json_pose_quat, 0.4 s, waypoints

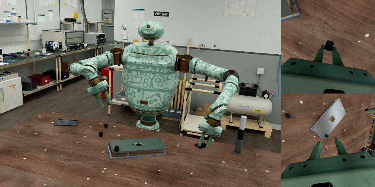R 503 -119 1034, 0 50 -86, -2 86 50, 44. L 469 433 877, 16 -23 -96, -14 96 -25, 26. Base. Camera 1757 454 1515, -92 -27 -29, -30 95 5
{"right": {"position": [0.503, -0.119, 1.034], "rotation": [0.003, -0.010, 0.965, 0.261], "gripper": 0.044}, "left": {"position": [0.469, 0.433, 0.877], "rotation": [0.071, -0.079, 0.987, -0.121], "gripper": 0.026}, "base": [0.000, 0.000, 0.000]}

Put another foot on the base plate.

{"right": {"position": [0.459, -0.173, 1.114], "rotation": [-0.004, -0.009, 0.911, 0.412]}, "left": {"position": [0.500, 0.301, 0.924], "rotation": [0.063, -0.227, 0.942, -0.239], "gripper": 0.020}}
